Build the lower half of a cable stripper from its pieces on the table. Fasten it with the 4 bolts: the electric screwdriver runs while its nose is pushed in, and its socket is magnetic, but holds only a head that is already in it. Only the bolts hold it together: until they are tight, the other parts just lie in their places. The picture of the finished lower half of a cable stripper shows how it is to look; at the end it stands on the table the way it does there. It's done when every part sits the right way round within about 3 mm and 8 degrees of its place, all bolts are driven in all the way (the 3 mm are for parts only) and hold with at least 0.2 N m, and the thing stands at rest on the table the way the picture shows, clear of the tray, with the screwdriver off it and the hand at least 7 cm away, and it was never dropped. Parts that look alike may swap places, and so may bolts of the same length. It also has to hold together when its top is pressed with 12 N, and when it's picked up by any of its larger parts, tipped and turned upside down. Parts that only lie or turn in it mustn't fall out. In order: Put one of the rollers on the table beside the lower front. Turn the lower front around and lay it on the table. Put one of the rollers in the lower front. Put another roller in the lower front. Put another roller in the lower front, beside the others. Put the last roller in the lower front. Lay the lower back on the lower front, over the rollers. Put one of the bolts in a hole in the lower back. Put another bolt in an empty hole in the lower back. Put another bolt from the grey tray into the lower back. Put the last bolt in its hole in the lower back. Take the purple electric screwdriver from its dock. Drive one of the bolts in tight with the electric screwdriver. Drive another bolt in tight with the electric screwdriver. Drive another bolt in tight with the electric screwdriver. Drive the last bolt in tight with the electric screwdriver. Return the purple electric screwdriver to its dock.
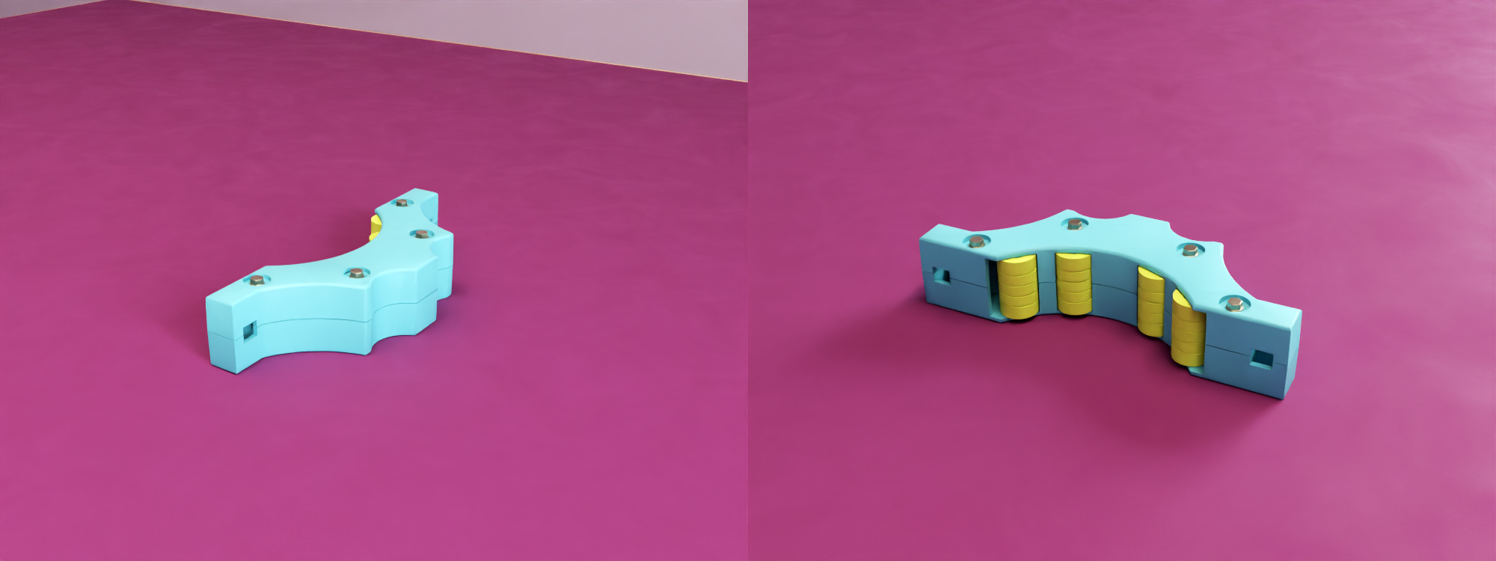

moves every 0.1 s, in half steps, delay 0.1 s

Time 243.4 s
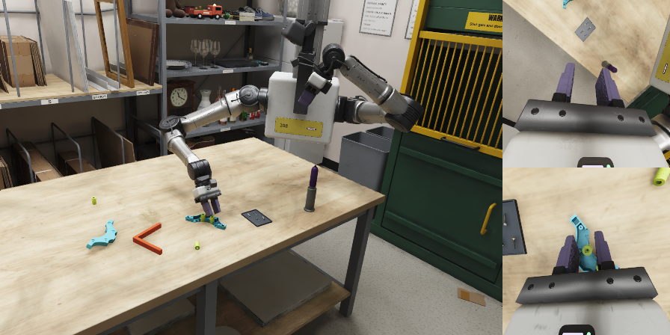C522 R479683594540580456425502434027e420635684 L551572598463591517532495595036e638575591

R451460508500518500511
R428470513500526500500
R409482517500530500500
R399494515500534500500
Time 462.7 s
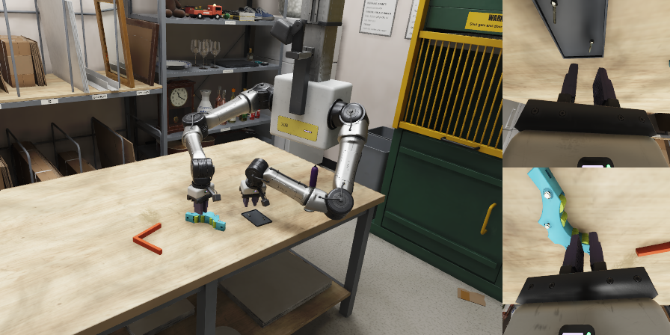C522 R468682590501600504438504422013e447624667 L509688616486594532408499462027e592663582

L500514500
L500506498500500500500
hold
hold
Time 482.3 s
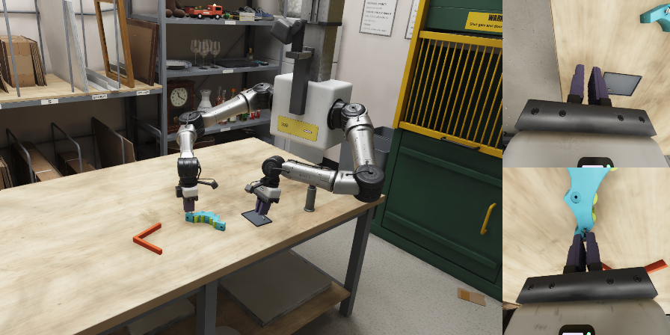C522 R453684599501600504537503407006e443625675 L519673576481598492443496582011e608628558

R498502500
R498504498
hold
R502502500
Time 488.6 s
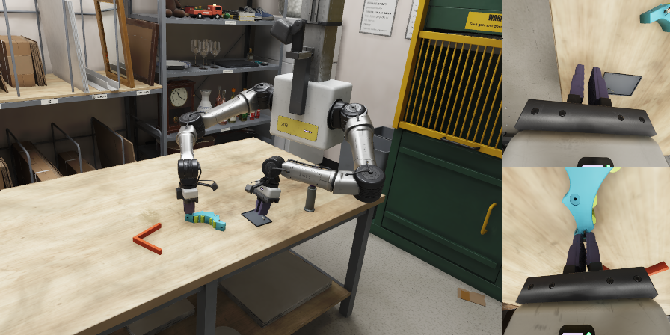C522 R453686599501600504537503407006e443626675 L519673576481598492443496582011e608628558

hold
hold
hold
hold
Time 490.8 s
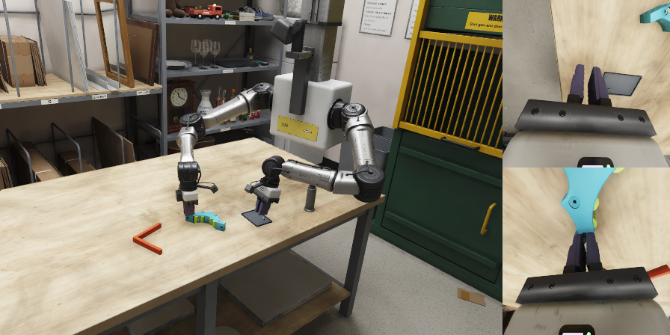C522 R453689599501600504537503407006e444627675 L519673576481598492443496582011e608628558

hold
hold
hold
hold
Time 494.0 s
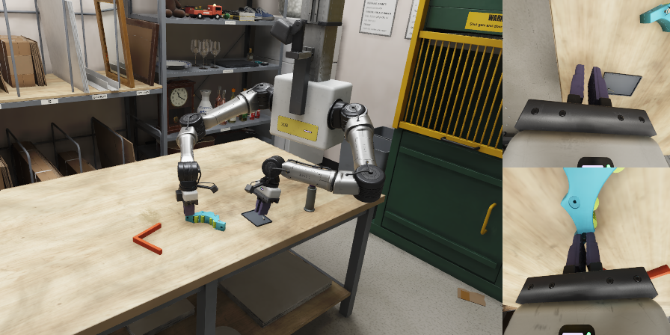C522 R453689599501600504537503407006e444627675 L519673576481598492443496582011e608628558

hold
hold
hold
hold
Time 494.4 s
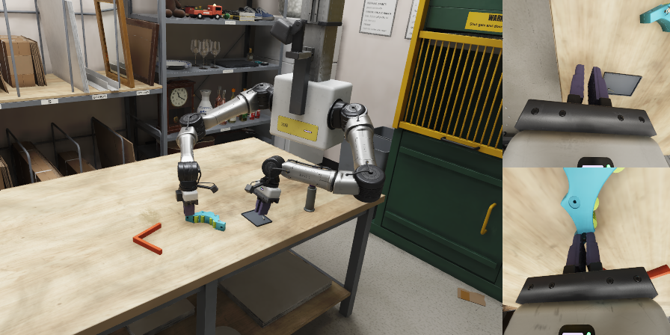C522 R453689599501600504537503407006e444627675 L519673576481598492443496582011e608628558

hold
hold
hold
hold
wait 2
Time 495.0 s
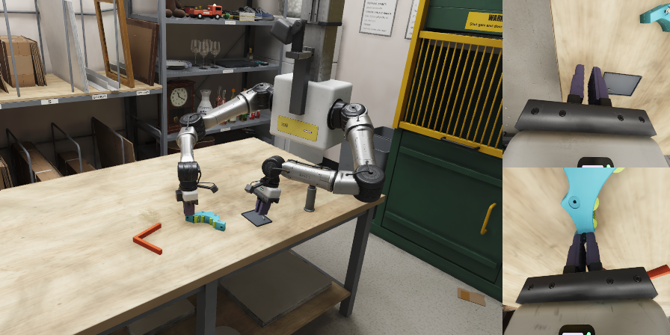C522 R453689599501600504537503407006e444627675 L519673576481598492443496582011e608628558

hold
hold
hold
hold
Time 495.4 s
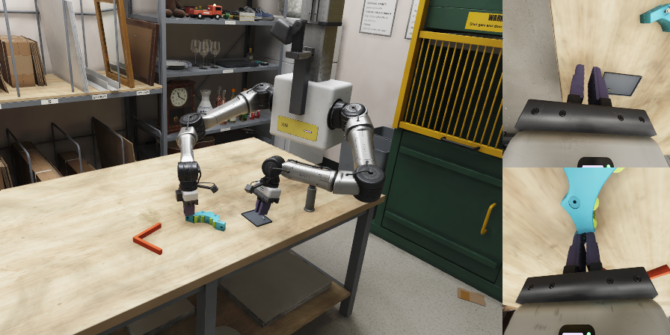C522 R453689599501600504537503407006e444627675 L519673576481598492443496582011e608628558

hold
hold
hold
hold
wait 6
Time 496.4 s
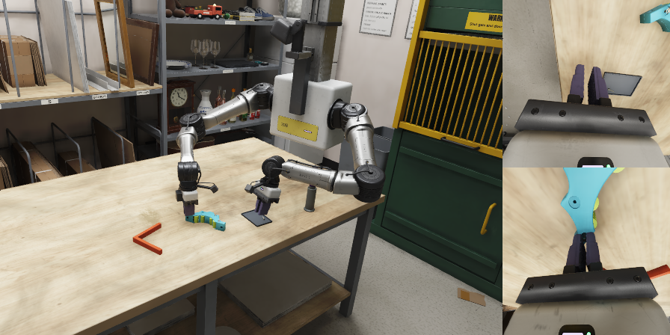C522 R453689599501600504537503407006e444627675 L519673576481598492443496582011e608628558

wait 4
R500500500500500500514
R500500500500500500507
hold
hold
L500500500500500500489
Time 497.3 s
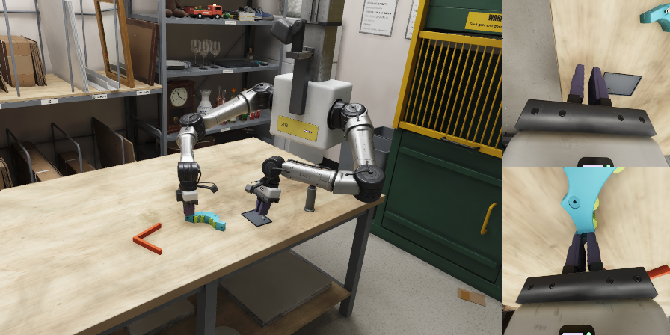C522 R453689599501600504537503407012e444627675 L519673576481598492443496582011e608628558

R500496500 L498500504500506502500
R502494500 L491500509498516504500
R500486500 L479502520498532504500
R500478502 L468506530497552508500
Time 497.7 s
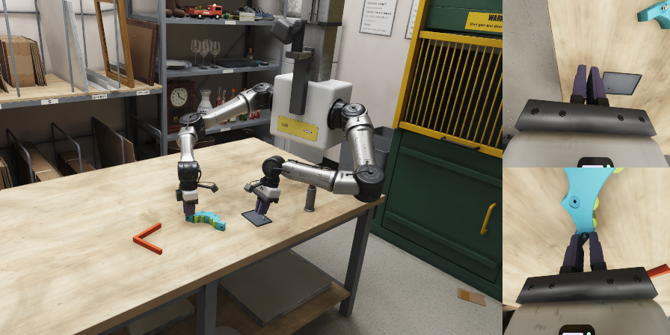C522 R453688599501600504537503407013e443627675 L518673577480598492448496585001e608629558

R493468507500502500500 L460508543496568512500
R484462514500504500500 L457512553498580514500e476498501
R477462521500504502500 L456512559500588514500
R471466524500504502500 L458508559502590514500
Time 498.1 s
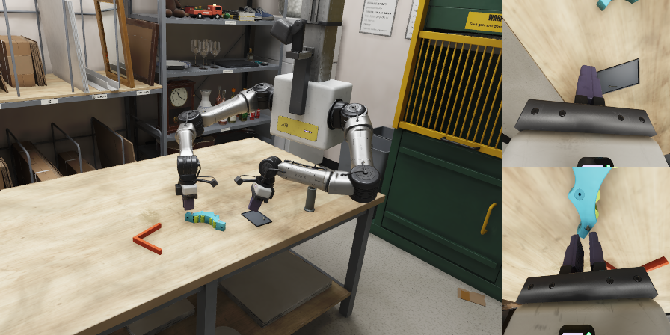C522 R452682601501600504536503407013e441624677 L511675587471596503494495600000e603629558

R473472523500504502500 L470506561504590515500
R479480522500504500500 L482506560506588513500
R490490513 L498506562509588511500
R495496505 L512506562511590509500
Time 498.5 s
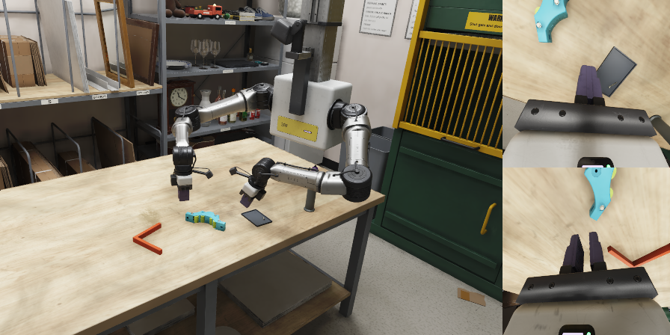C522 R446675606500600503533503406013e437620683 L506676600470592527557495582000e597630559

L522508561513590508500
L525506560513590508500
L528506552514590504500
R500500500 L533506543514590502500
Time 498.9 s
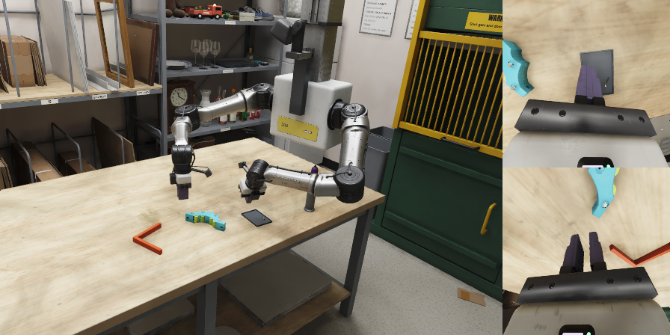C522 R446675607500600503533503405013e437620683 L511678613490587549596495527000e592632561

L539506527514590498500e456502515
L543508510515590496500
L545508494513590494500
L548508484511590491500e458490513
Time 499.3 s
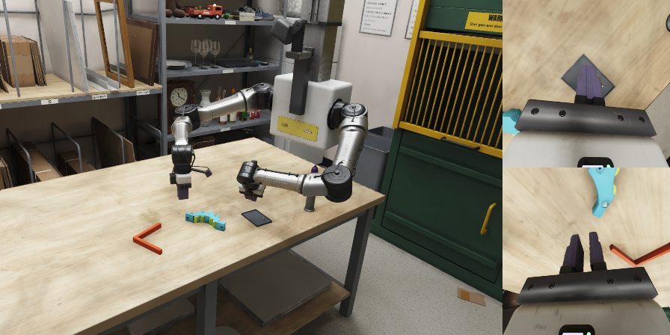C522 R446675607500600503533503405013e437620683 L519679617527580553592495461000e583633565

L547512480509584491500e458482511
L543518481507578491500e453466506
L534522484505564491500e453458506
L522526487503546492500e459466509
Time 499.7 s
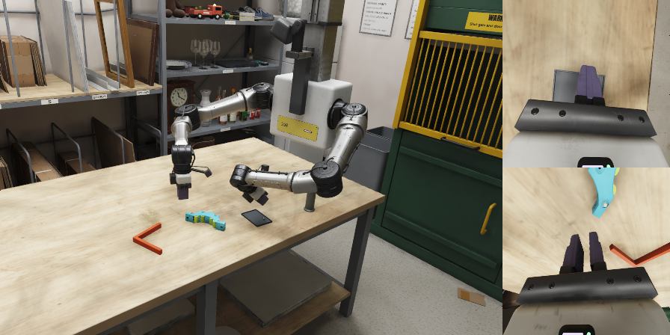C522 R446675607500600503533503405013e437620683 L529682613559574531550496414000e573630567

L511526491501528496500e471478508
L505524495e481488506
L502514498500502500500
hold
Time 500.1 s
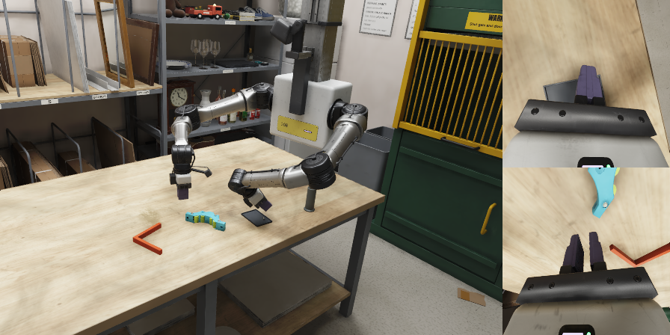C522 R446675607500600503533503405013e437620683 L532687611568571518529496404000e567624568

hold
hold
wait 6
L500502500
L500506500
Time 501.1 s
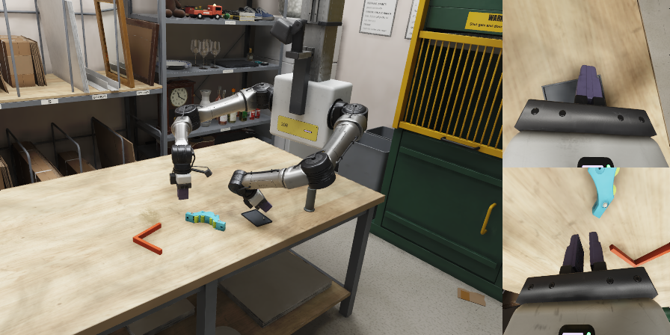C522 R446675607500600503533503405013e437620683 L532688610568571518529496404000e567624568

L500512500500502502500
L500518500
L500520500
L500518500
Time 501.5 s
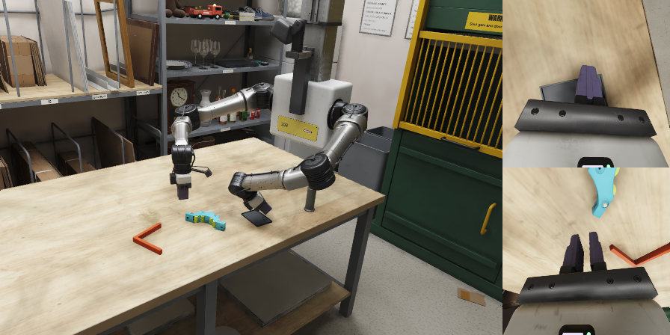C522 R446675607500600503533503405013e437620683 L532691610567572517528497404000e566626569

L500514500
L500510500
L500508498
L500508498
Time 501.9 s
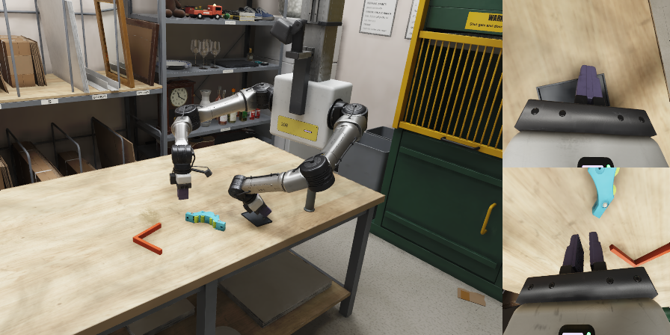C522 R446675607500600503533503405013e437620683 L532694610567572517528497404000e566628570

L500508500
L500506502
L500504500
hold
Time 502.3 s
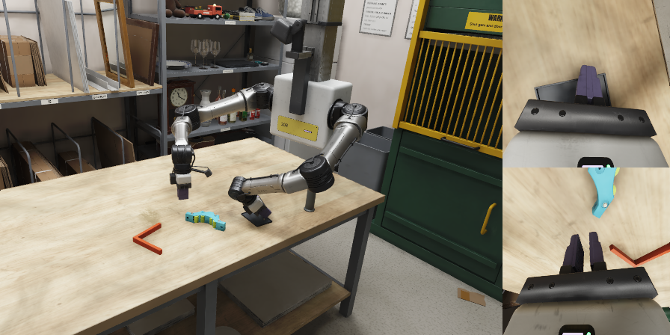C522 R446675607500600503533503405013e437620683 L532695610567572517528497404000e566628570

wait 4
L502502500
hold
hold
hold
L498502500
L492502497
L488502496
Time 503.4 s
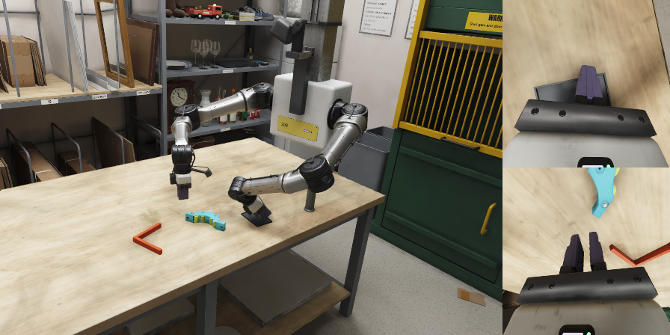C522 R446675607500600503533503405013e437620683 L532695610567572517528497404000e566629570

L484502496
L482500496
L482500496
L484500496
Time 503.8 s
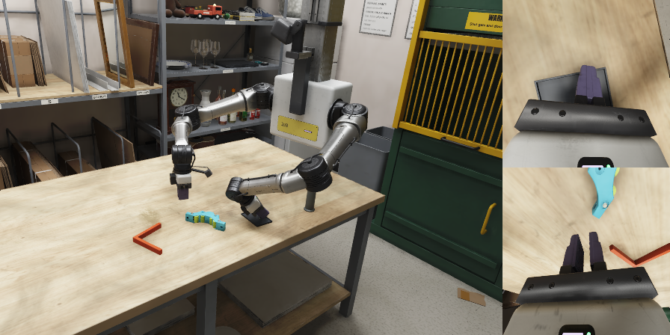C522 R446675607500600503533503405013e437620683 L529695609568572517528497404000e564629571

L486500496
L488500496
L490500497
L488500496
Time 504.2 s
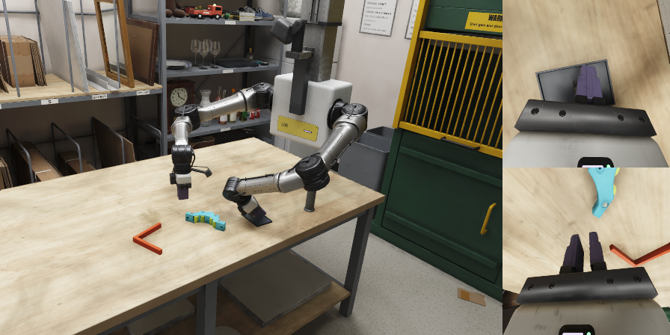C522 R446675607500600503533503405013e437620683 L526695608567572517528497404000e563629572

L486502496
L490502497
hold
hold
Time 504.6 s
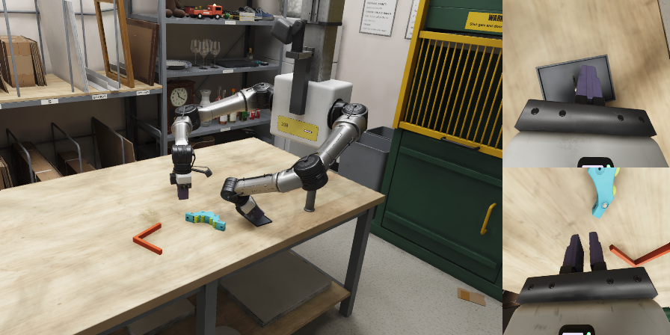C522 R446675607500600503533503405013e437620683 L524695608568572517528497404000e561629574

hold
L498502500
hold
L498500500
L498498500
L500494500
L502490500500500500527
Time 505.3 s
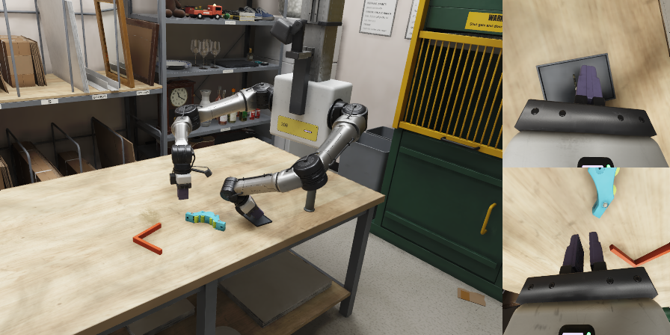C522 R446675607500600503533503405013e437620683 L524695608567572517528497404000e561629574

L504488501
L504486501
L504482502
L506480503
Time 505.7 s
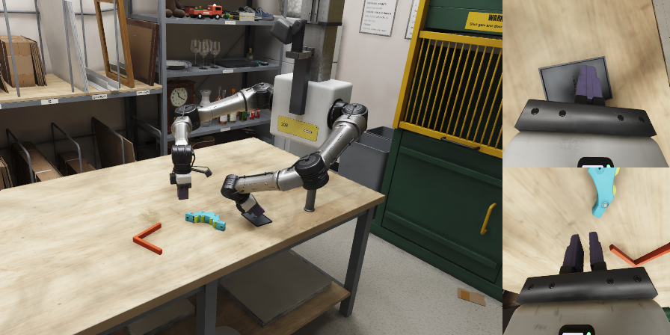C522 R446675607500600503533503405013e437620683 L525692608567572517528497404000e562628572

L506484501
L504492501
hold
hold
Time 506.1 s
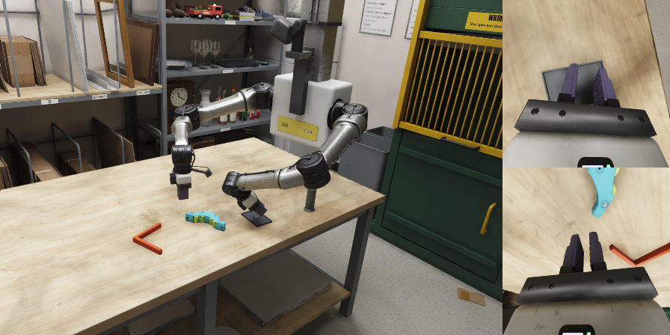C522 R446675607500600503533503405013e437620683 L526689608567572517528497404027e563626571

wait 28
L500498500500500500523
L499496504500494502500
L496492512499484506500
L491486523495470511500
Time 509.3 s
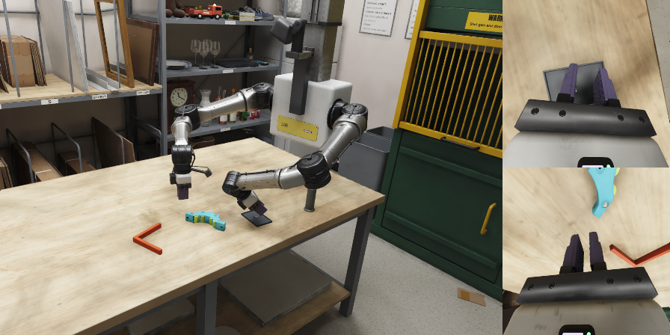C522 R446675607500600503533503405013e437620683 L525689609566573519531497405033e563626571

L486478534490452517500e529488478
L479474538487436523500
L476476533481426524500
L475482521477420521500e546482474
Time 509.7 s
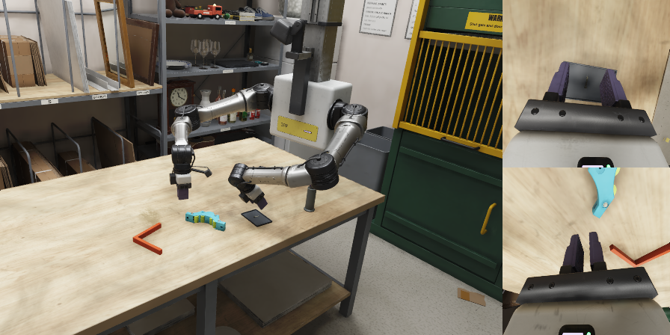C522 R446675607500600503533503405013e437620683 L522684617544583534566496425050e570624566

L479492509473416519500
L484500496470416516500
L494504485468418510500
L501508476469422504500
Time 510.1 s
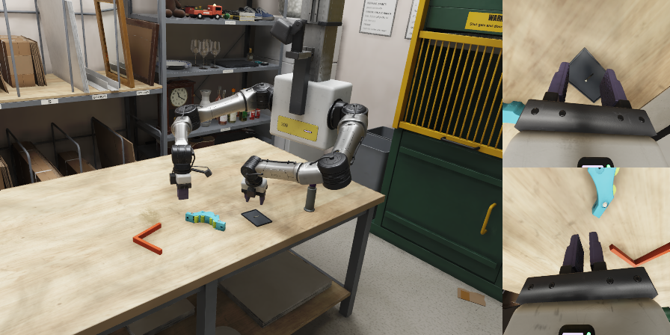C522 R446675607500600503533503405013e437620683 L519683619512594531597495478050e579620561

L508514471474432501500
L509522475480448499500
L508528483486464498500e504504501
L505528491492480497500
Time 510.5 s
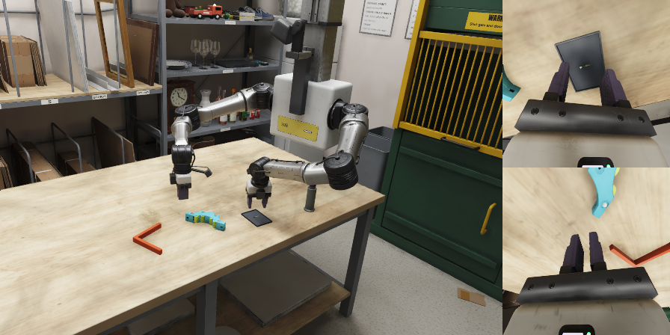C522 R446675607500600503533503405013e437620683 L520687614500599516597496524050e584619559

L501522496496492498500
L500514498
L500506500
hold
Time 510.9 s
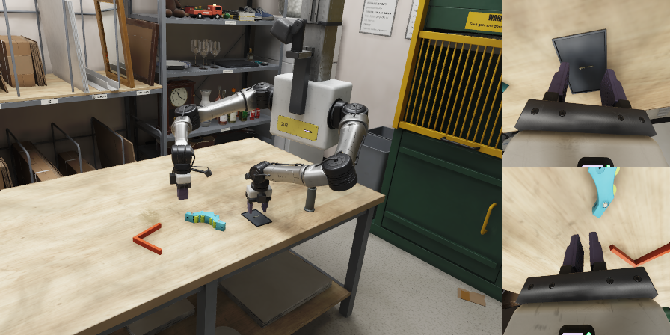C522 R446675607500600503533503405013e437620683 L520691614501599513595495530050e583621560

hold
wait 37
L500500500500498500477
L500498500498490500500
L502496500496478499500
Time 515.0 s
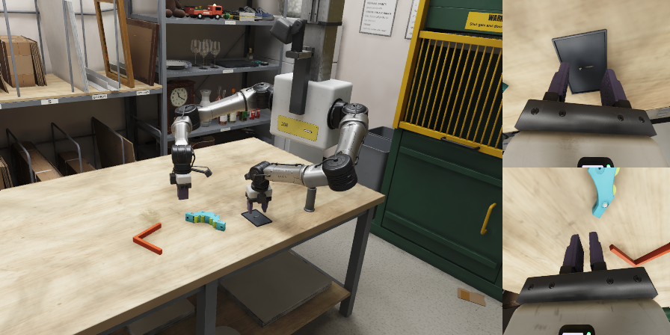C522 R446675607500600503533503405013e437620683 L520691614501599513595495532050e583621560

L502494502492460497500
L504494502491444495500
L504492501489430493500
L506488501489420491500
